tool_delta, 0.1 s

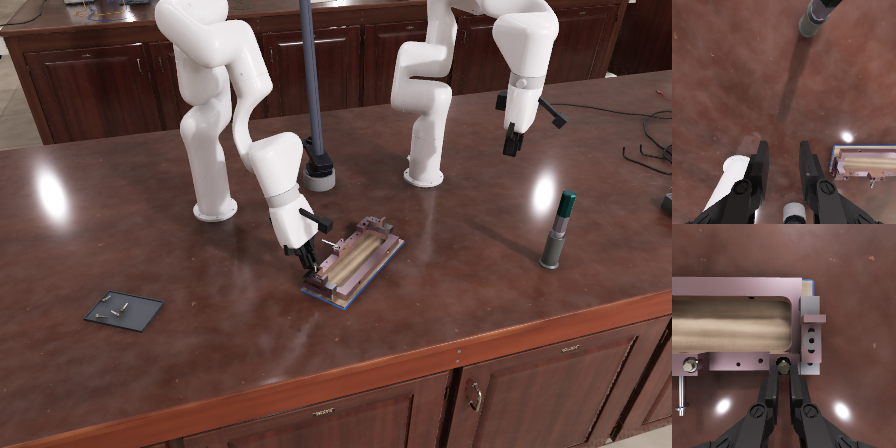R -70 769 949, 33 92 -23, -54 -1 -84, 11. L 431 569 1142, 0 100 0, -55 0 -84, 30. Camera 839, 0 58 82, 100 0 0

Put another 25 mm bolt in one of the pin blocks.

R499500502500500500515 L500500500
